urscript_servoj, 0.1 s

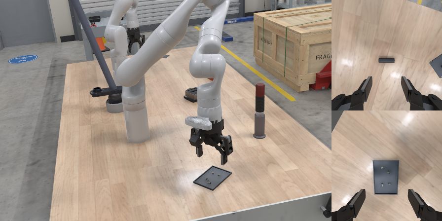R joints -20 49 68 112 -55 59 -28, 259 -694 82, 0 0 -100, -62 78 0, 85. L joints -41 34 42 115 -33 43 -3, 191 698 90, 0 -1 -100, 96 28 0, 62. Camera -45 -1741 753, 14 90 -41, 98 -20 -9
servoj([-0.3444, 0.8589, 1.1796, 1.9571, -0.9553, 1.0311, -0.4887]) # right
rq_move(0) # right
servoj([-0.7243, 0.5947, 0.7248, 2.0157, -0.5708, 0.7493, -0.0526]) # left
rq_move(70) # left

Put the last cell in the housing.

servoj([-0.3435, 0.8577, 1.1803, 1.9585, -0.9558, 1.0297, -0.4880]) # right
servoj([-0.7887, 0.6367, 0.6977, 1.9659, -0.5944, 0.7526, -0.0085]) # left
